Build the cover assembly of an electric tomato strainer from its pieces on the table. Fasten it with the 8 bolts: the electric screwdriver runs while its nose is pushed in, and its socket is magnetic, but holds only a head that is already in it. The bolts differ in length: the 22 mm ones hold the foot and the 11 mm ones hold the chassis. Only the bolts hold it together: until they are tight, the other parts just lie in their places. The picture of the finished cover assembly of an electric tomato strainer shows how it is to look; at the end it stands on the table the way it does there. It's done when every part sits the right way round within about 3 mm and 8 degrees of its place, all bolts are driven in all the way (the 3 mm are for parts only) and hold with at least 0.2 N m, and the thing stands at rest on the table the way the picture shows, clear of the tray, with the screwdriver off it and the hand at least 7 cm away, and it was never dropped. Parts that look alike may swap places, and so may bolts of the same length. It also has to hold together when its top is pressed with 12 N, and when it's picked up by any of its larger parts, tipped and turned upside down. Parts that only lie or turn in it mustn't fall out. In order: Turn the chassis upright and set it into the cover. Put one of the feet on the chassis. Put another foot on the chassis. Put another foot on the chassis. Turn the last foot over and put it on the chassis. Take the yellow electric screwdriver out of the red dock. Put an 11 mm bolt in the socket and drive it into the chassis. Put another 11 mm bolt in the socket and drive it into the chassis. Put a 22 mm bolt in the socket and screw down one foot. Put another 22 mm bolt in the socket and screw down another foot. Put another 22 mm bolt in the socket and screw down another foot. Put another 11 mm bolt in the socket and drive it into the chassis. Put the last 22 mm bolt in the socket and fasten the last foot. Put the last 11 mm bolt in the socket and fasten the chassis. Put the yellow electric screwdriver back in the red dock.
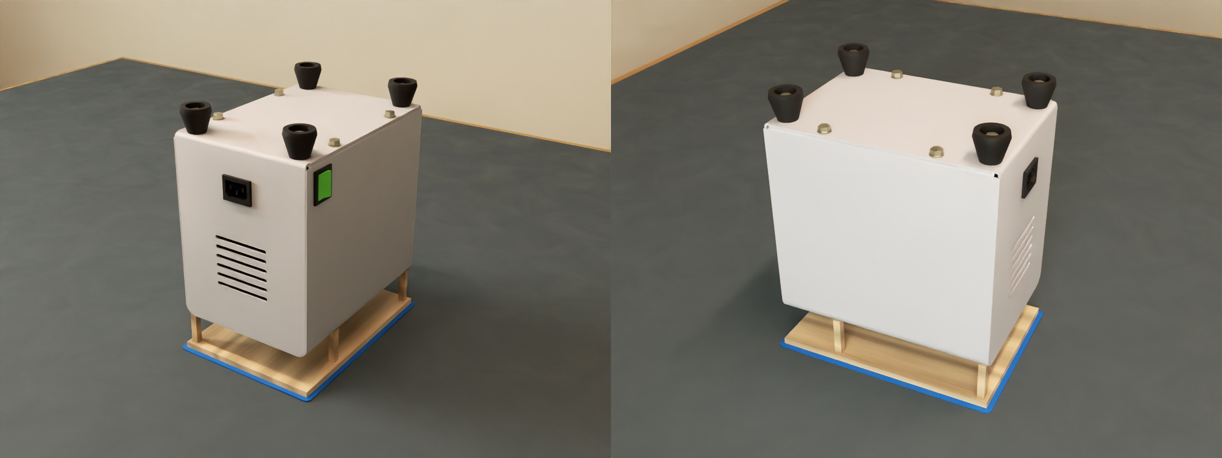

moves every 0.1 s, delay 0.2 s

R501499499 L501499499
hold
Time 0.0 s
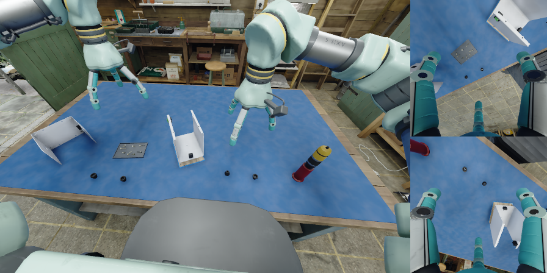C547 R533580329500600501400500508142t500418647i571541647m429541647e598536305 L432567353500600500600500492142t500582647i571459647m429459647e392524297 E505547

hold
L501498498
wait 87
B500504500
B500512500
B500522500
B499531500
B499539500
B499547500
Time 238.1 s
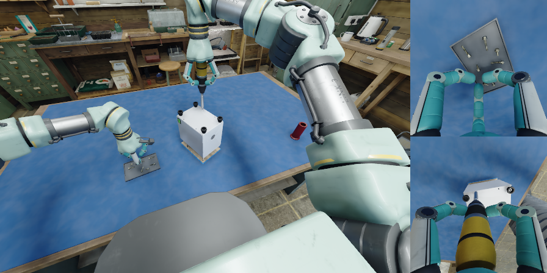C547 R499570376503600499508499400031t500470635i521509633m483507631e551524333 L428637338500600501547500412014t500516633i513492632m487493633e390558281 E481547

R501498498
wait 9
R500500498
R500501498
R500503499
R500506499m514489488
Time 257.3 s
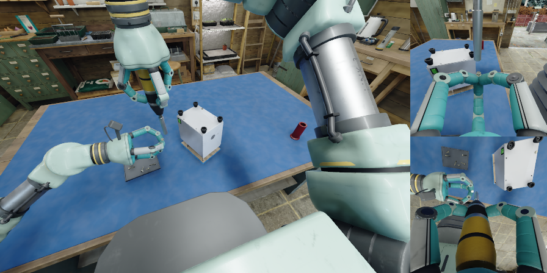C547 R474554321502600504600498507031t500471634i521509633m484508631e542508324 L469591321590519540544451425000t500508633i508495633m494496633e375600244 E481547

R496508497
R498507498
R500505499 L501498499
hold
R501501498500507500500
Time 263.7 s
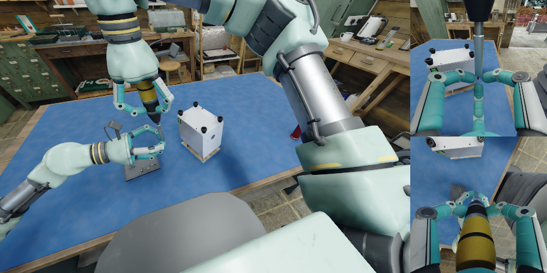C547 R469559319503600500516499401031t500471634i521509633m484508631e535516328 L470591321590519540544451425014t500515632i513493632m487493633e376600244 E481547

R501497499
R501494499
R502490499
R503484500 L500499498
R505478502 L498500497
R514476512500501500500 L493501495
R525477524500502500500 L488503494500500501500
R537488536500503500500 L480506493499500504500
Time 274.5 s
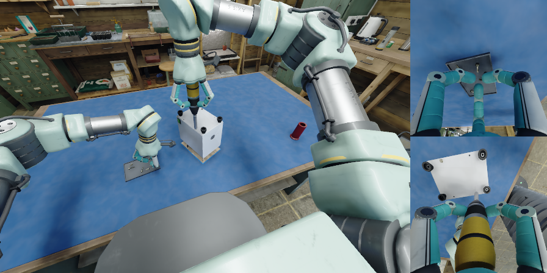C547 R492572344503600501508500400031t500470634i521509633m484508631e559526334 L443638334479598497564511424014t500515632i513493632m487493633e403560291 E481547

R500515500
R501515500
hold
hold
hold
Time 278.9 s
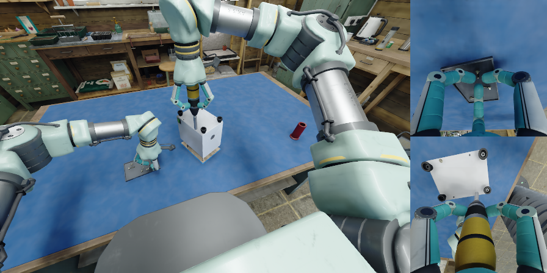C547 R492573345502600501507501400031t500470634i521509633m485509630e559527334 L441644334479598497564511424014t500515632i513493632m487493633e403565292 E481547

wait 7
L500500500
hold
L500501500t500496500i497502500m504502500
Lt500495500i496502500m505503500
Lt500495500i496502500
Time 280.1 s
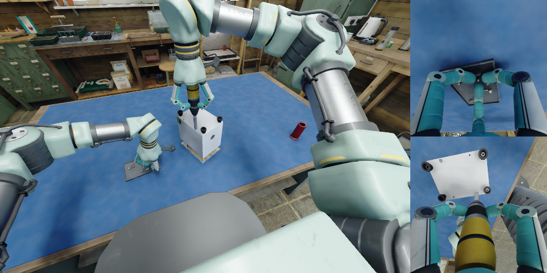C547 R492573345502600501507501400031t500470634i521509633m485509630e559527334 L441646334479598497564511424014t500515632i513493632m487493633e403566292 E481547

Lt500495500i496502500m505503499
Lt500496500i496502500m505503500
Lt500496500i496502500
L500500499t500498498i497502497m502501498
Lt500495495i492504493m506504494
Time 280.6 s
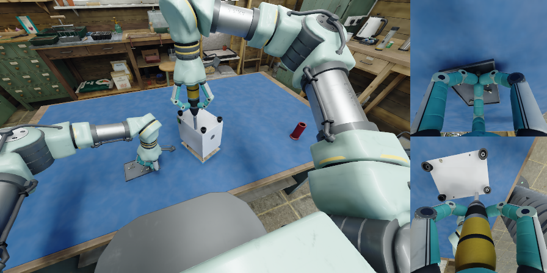C547 R492573345502600501507501400031t500470634i521509633m485509630e559527334 L441646334479598497564511424002t500509633i509495633m493496632e403566292 E481547

Lt500491492i488507488m511506489
Li488507489m511507490
Lt500490493i487508490m512507491
L500500500
hold
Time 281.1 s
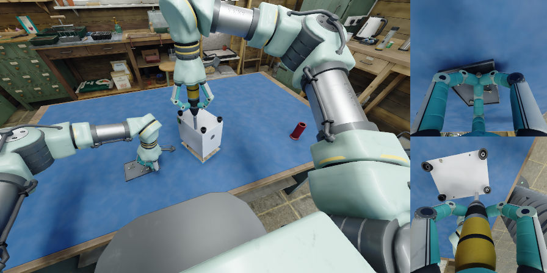C547 R492573345502600501507501400031t500470634i521509633m485509630e559527334 L441646334479598497564511424000t500508632i508495632m495497631e403566292 E481547

hold
Lm512507490
hold
hold
hold
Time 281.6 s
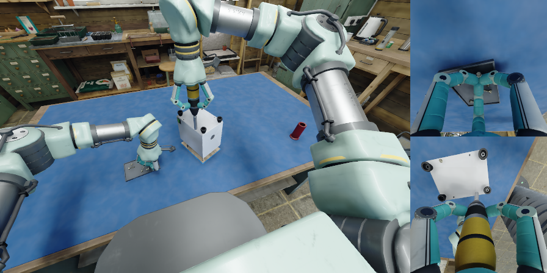C547 R492573345502600501507501400031t500470634i521509633m485509630e559527335 L441646334479598497564511424000t500508632i507496633m495497631e403566292 E481547

hold
hold
Le509474507
hold
Li488508490
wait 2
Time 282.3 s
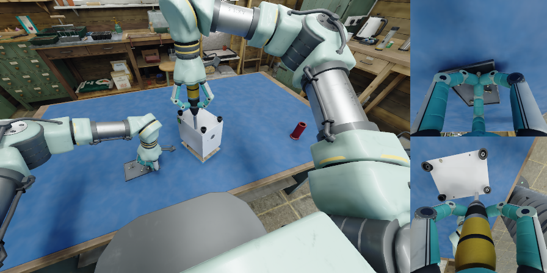C547 R492572345502600501507501400031t500470634i521509633m485509630e559527334 L441645334479598497564511424000t500508632i507496633m495497631e405560293 E481547

hold
Lm512507489
Lt500491493
hold
hold
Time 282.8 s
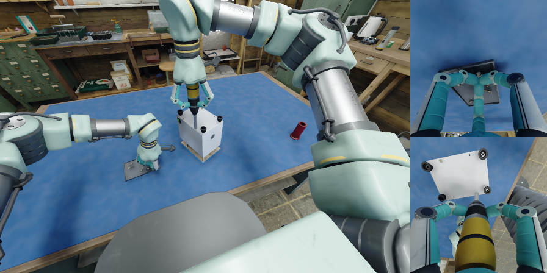C547 R492572345502600501507501400031t500470634i521509633m485509630e559527334 L441645334479598497564511424000t500508632i507496633m495497631e405558293 E481547

hold
hold
hold
hold
Lm512508489
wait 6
Lm513508488
Li489507490
hold
hold
Lt500491494
hold
hold
R500510499 L500498499t500490493
R500508499 L500495499
R500503498 L500486500
R500498498 L501474500501499498500i489508491m512507491
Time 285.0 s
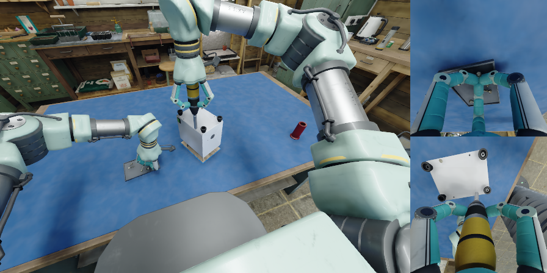C547 R492572345502600501507501400031t500470634i521509633m485509630e559527334 L441645334479598497564511424000t500508632i507496633m495497631e405558293 E481547

R500494498 L504460496504498491500
R500489498 L506450490507497483500
R500485498i479490485 L509447484511496473500t500490492
R499479497 L511448481514495467500m512507490
R497469495500495500500t500516490m517492487 L513452480515495462500
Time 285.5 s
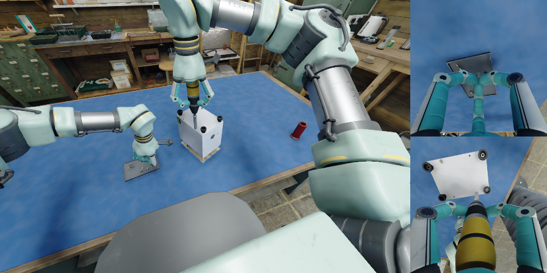C547 R493571344503600500508499400031t500471634i520510633m484508631e559525333 L442634332487599500567508426000t500508633i507496633m495497632e399552288 E481547

R495464493500488500500i480488484 L514456481514494460500i489507491
R492463490500477500500 L515460483513495459500
R490466487501467501500 L516462485513495459500
R488472483501460501500 L519463485512496459500
R488477481501457501500 L522463485512496459500
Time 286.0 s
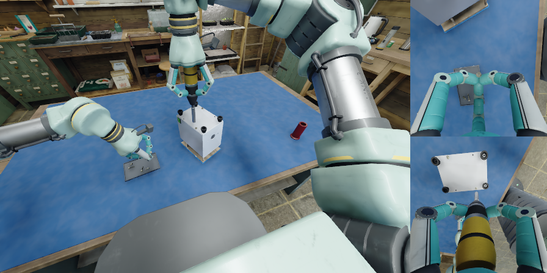C547 R491559343503600500519499402030t500471634i520510633m484508631e557517330 L450614326538590520571486431000t500508633i507496633m495497632e376558266 E481547

R487481480501457500500 L526463486510497460500
R487484481501457500500m518492487 L529464488509497463500
R487486481500457500500 L530469493507498472500t500489492i488508491
R486488480500457500500 L529475498504499482500
R486489478500457500500 L524484501
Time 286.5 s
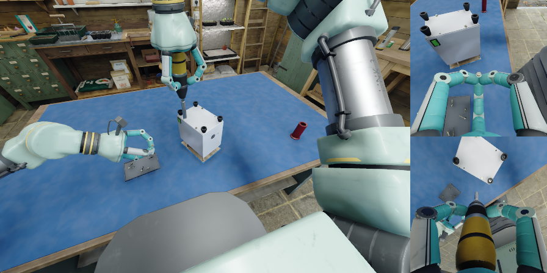C547 R486550336502600502572500430030t500471634i520510633m484508631e552508325 L460597321578552535559460430000t500508633i507496633m495497632e368575248 E481547

R485491477501458500500e485493497 L518490502
R484497474501460500500 L511495501501500499500
R483503474501465500500
R487509479500475500500
R492510487
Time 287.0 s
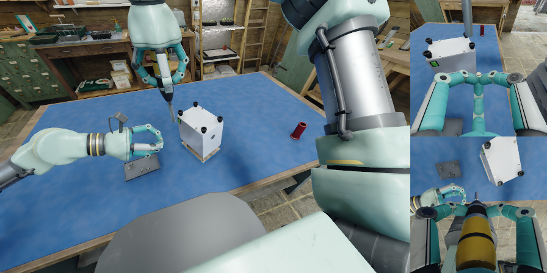C547 R479548327501600504599499485030t500471634i520510633m484508631e546505322 L469591321585538538553454429000t500508633i507496633m495497632e370579250 E481547

R497507494i480487484m518493487
R500503498500499501500
hold
hold
hold
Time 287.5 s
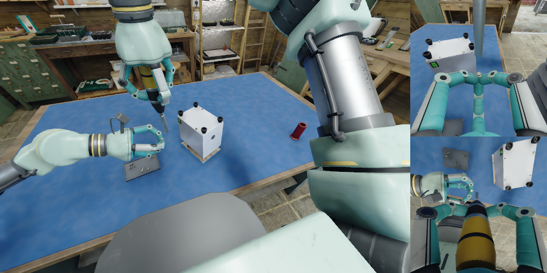C547 R475552321501600504600499507030t500471634i520510633m484509631e543507323 L469591321585537538552454428000t500508633i507496633m495497632e370580250 E481547

hold
Lt500489491
hold
hold
Rt500516491
hold
hold
Li489508491
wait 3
Rm518493487
hold
R500500498i480486484
R498502497 Li489507492
R494507496
R491510495500500500500
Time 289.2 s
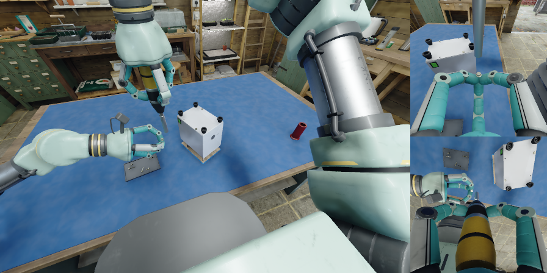C547 R475552322500600504600499507030t500471634i521510634m484509631e543507324 L469591321585537538552454428000t500508633i507496633m495497632e370580250 E481547

R491512495 Lt500488491
R494511495499500500500
R497508497
R500505498 L502498499i489508492
R501501498500506500500 Lm513508489
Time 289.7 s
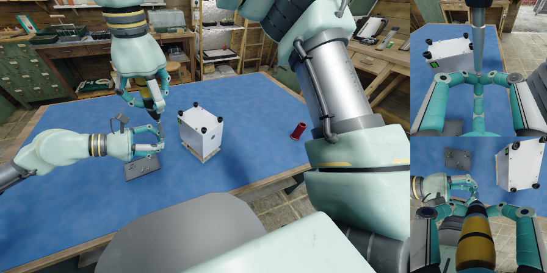C547 R471557320501600504600499507030t500471634i521510634m484509631e540510325 L469591321585537538552454428000t500508633i507496633m495497632e370580250 E481547

R501500497500514500500
R501499497500520500500 L501497499
R500499498500523500500m518493487
R500499498500524500500
R500499498500524500500
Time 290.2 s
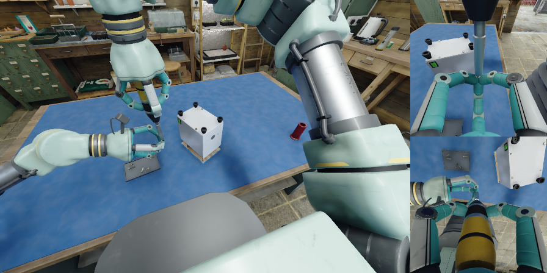C547 R471558319501600504600499495030t500471634i521510633m485509631e539511325 L469591321585537538552454428000t500507633i507495634m495497632e370580250 E481547

R501499498500524500500 Lt500490492
R501499499500523500500
R501499499500523500500
R500499498500524500500
R500499498500524500500
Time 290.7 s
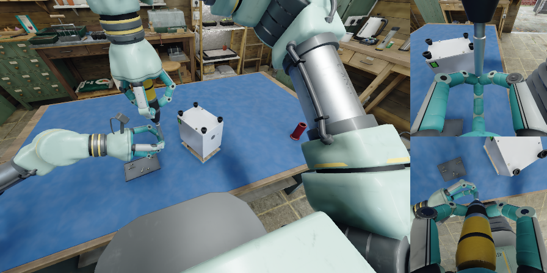C547 R470558319502600503592499461030t500471634i521509634m485509631e538512326 L469591321585537538552454428000t500507633i507495634m495497632e370580250 E481547

R500499498500524500500
R501499498500523500500
R500499499500523500500
R500499499500524500500
R500499499500524500500e495508503 Li489509491
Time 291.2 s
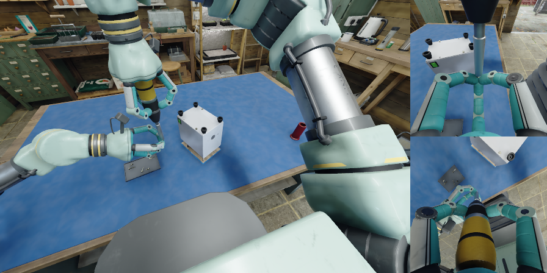C547 R470558319502600502573500432030t500471634i521509634m485509631e537512326 L469591321585537538552454428000t500507633i507495634m495497632e370580250 E481547

R500499499500524500500
R500499498500523500500
R500498499500523500500
R500498499500523500500
R501499500500524500500
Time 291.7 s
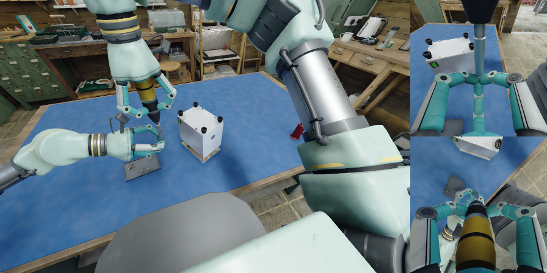C547 R469558319503600501545500411030t500471634i521509634m485509631e536514327 L469591321585537538552454428000t500507633i507495634m495497632e370580250 E481547

R501499499500524500500
R501499500500524500500
R500498500500523500500
R501498499500513500500
R502498499500499500500
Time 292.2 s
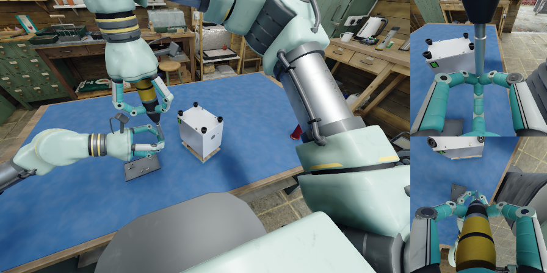C547 R469558319503600500512500401030t500471634i521509634m485509631e535516327 L469591321585537538552454428000t500507633i507496634m495497632e370580250 E481547

R502498498500489500500
R503498499500485500500
R502498499500489500500
R502497499
hold
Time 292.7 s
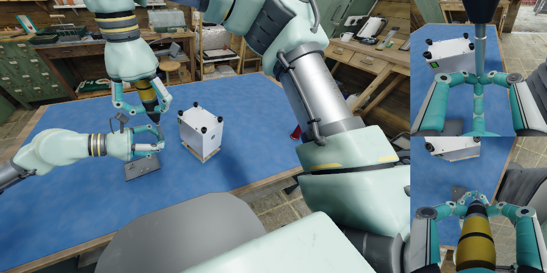C547 R469558319503600500510500401030t500471634i521509634m485509631e535516327 L469591321585537538552454428000t500507633i507496634m495497632e370580250 E481547

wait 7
R502499499m518493486
hold
R501500499 Li489509491
R501500499500496500500
R502500499500489500500
R502499498500482500500t500515491
